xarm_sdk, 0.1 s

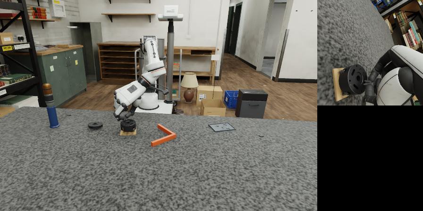R 684 -22 59, -16 -36 -92, 82 -57 8, 0, tips 24 51 154, 26 80 156, 9 64 89, -14 61 79, -31 60 72. Base. Camera 1567 256 487, -92 -11 -36, -12 99 1
arm.set_servo_cartesian([684.2, -22.0, 58.5, 175.1, 22.6, 53.2])
arm.set_gripper_position(0)
arm.move_thumb(24.4, 51.3, 153.7)
arm.move_index(25.9, 80.3, 155.9)
arm.move_middle(9.1, 63.8, 89.0)
arm.move_ring(-14.0, 61.0, 79.4)
arm.move_little(-31.1, 59.7, 72.1)
base.move(0.0, 0.0, 0.0)

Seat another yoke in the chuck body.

arm.set_servo_cartesian([684.8, -22.4, 56.5, 175.1, 22.6, 53.2])
arm.move_thumb(26.0, 65.0, 147.6)
arm.move_index(28.4, 66.5, 148.7)
arm.move_middle(9.1, 63.9, 89.1)
arm.move_ring(-14.2, 61.4, 79.1)
arm.move_little(-30.3, 59.3, 72.1)
base.move(-0.1, -0.1, 0.0)
